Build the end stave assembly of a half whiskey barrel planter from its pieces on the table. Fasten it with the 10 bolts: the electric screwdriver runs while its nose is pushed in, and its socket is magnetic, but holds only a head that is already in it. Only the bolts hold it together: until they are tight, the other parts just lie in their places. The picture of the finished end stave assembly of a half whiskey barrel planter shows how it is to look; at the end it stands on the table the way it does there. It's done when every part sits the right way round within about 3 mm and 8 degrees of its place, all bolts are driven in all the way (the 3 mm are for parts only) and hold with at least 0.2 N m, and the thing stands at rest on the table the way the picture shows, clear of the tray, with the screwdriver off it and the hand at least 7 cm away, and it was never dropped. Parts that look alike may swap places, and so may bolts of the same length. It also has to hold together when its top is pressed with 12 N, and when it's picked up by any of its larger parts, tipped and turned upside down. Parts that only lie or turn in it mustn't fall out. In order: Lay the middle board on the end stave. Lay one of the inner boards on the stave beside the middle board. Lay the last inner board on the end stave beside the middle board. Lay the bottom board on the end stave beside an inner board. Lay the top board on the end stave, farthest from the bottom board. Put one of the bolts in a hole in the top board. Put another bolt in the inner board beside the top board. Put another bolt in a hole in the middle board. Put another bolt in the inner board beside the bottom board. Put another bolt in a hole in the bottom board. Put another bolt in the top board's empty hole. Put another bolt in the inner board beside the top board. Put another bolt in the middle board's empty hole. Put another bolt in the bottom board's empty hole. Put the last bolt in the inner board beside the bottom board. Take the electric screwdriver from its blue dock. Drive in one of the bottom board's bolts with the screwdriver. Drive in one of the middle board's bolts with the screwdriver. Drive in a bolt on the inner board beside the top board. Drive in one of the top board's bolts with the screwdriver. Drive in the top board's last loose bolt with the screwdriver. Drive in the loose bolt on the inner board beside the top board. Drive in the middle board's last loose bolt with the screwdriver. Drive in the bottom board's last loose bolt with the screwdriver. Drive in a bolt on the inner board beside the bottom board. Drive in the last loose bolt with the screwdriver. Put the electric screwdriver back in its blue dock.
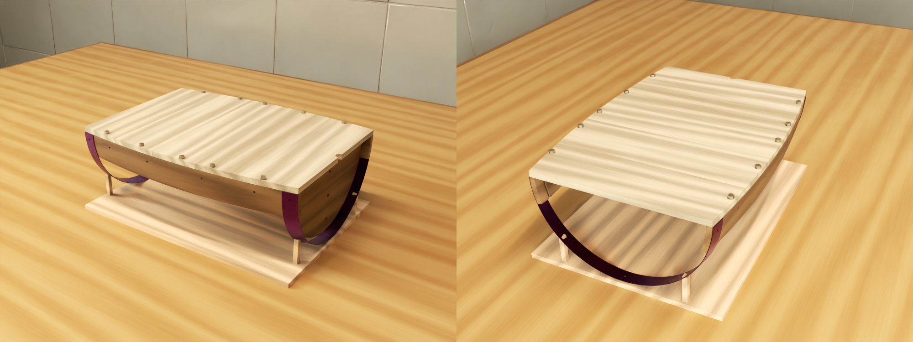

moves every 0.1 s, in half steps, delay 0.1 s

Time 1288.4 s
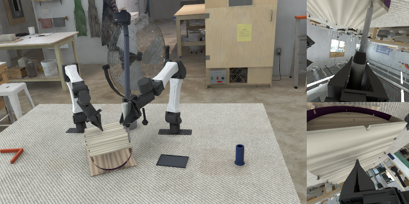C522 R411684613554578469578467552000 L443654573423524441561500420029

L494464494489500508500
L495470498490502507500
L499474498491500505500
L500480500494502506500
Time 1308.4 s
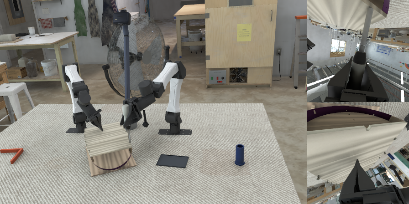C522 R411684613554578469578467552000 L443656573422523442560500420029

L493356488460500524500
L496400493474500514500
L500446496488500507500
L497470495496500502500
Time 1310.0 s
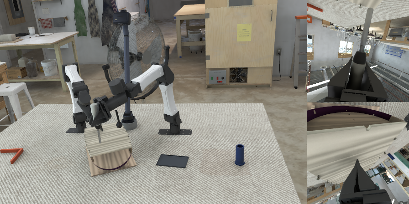C522 R411684613554578469578467552000 L404647561414523455547501412029

L435454490485506515500
L455454493485504515500
L474460494
L485464494487502514500
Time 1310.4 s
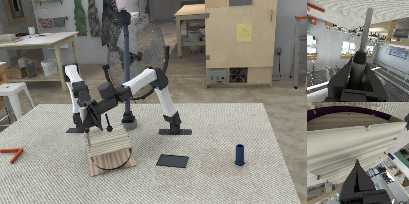C522 R411684613554578469578467552000 L394650560412523458543500410029

L491458496
L490456499
L490454499
hold
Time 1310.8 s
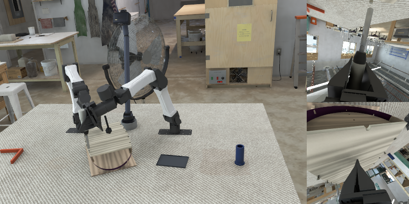C522 R411684613554578469578467552000 L394651560412523458543500410029

hold
hold
hold
hold
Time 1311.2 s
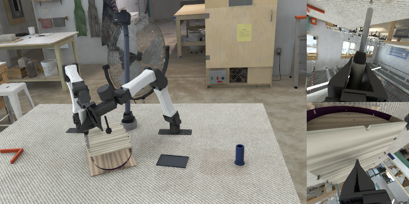C522 R411684613554578469578467552000 L394651560412523458543500410029

hold
hold
hold
hold
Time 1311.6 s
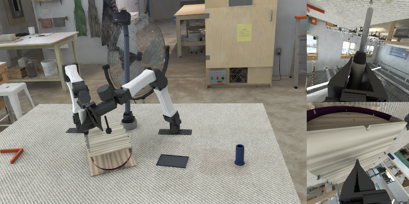C522 R411684613554578469578467552000 L394651560412523458543500410029

hold
hold
hold
hold
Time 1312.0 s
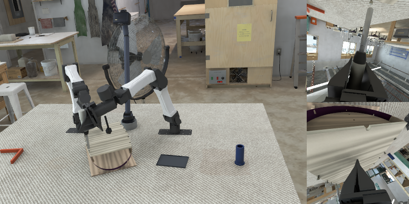C522 R411684613554578469578467552000 L394651560412523458543500410029

hold
hold
hold
hold
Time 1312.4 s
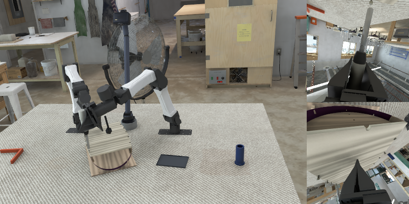C522 R411684613554578469578467552000 L394651560412523458543500410029

hold
hold
hold
hold
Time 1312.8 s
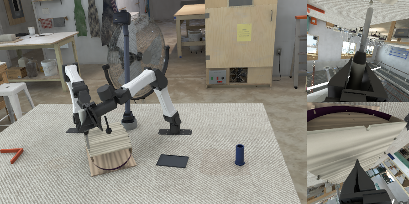C522 R411684613554578469578467552000 L394651560412523458543500410029

hold
hold
hold
hold
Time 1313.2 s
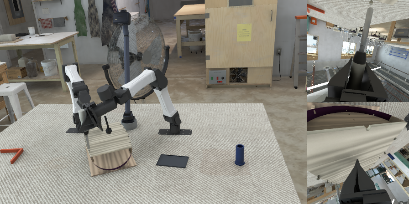C522 R411684613554578469578467552000 L394651560412523458543500410029

hold
hold
hold
hold
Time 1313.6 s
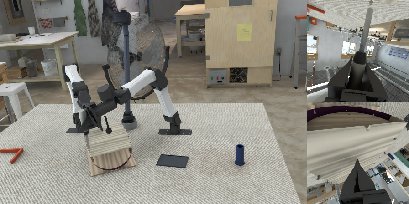C522 R411684613554578469578467552000 L394651560412523458543500410029

hold
hold
hold
hold
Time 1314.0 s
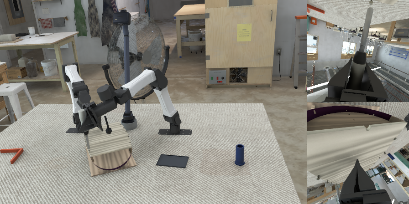C522 R411684613554578469578467552000 L394651560412523458543500410029

hold
hold
hold
hold
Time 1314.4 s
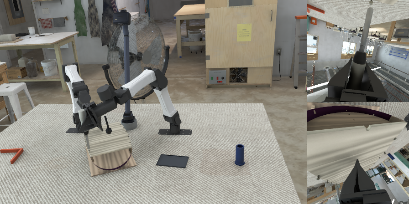C522 R411684613554578469578467552000 L394651560412523458543500410029

hold
hold
hold
hold
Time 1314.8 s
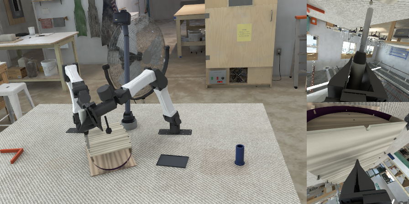C522 R411684613554578469578467552000 L394651560412523458543500410029

hold
hold
hold
hold
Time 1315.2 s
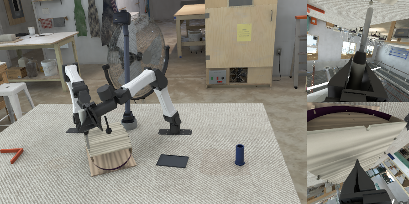C522 R411684613554578469578467552000 L394651560412523458543500410029

hold
hold
hold
hold
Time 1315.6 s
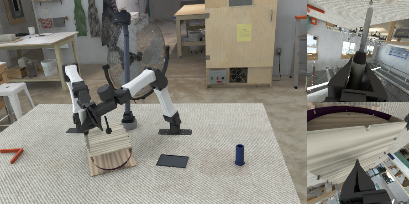C522 R411684613554578469578467552000 L394651560412523458543500410029

hold
hold
hold
hold
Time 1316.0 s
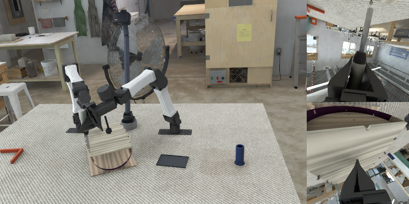C522 R411684613554578469578467552000 L394651560412523458543500410029

hold
hold
hold
hold
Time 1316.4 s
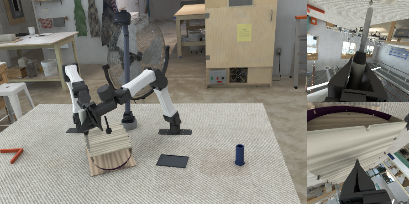C522 R411684613554578469578467552000 L394651560412523458543500410029

hold
hold
hold
hold
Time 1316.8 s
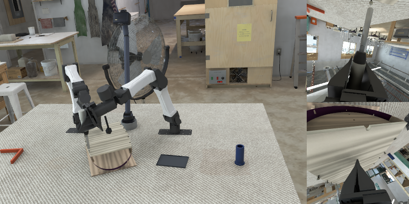C522 R411684613554578469578467552000 L394651560412523458543500410029

hold
hold
hold
hold
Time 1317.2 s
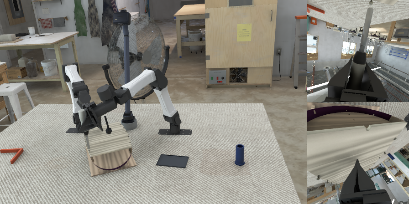C522 R411684613554578469578467552000 L394651560412523458543500410029

hold
hold
hold
hold
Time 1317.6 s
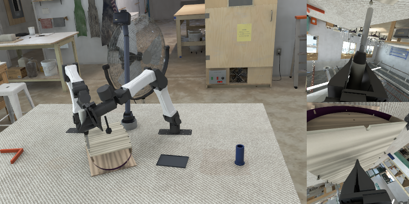C522 R411684613554578469578467552000 L394651560412523458543500410029

hold
hold
hold
hold
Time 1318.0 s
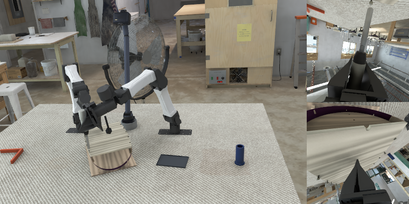C522 R411684613554578469578467552000 L394651560412523458543500410029

hold
hold
hold
hold
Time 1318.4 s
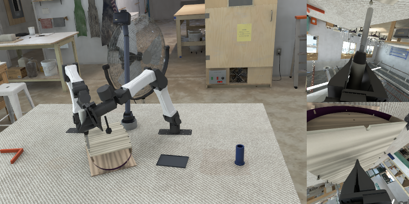C522 R411684613554578469578467552000 L394651560412523458543500410029

hold
hold
hold
hold
